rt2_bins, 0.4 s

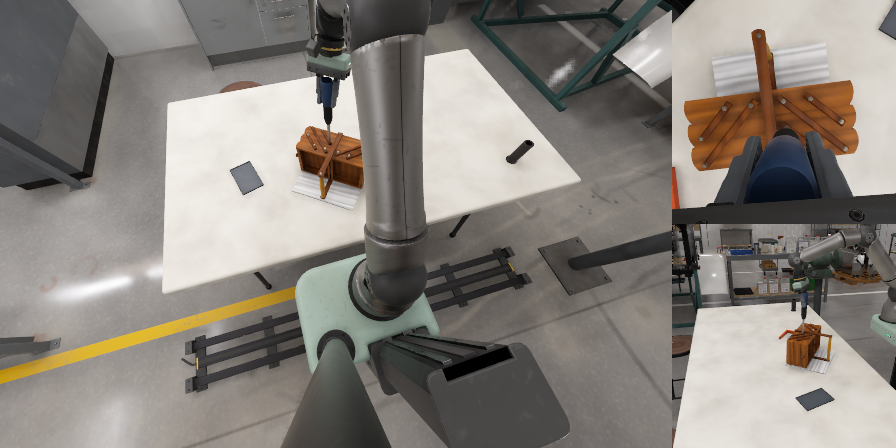R 585 -9 332, -21 16 -96, 63 78 0, 34. Base. Camera -11 134 800, 39 -11 -91, -28 -96 0

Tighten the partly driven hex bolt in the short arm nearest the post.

0 128 128 128 128 128 128 199 128 128 128
